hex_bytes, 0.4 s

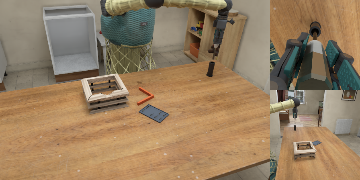R 571 543 1487, 1 100 1, -23 2 -97, 31. Base. Camera 816, 1 54 84, 100 -1 0

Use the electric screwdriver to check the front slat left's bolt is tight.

7F9804B037FE7F3825FF2800800800
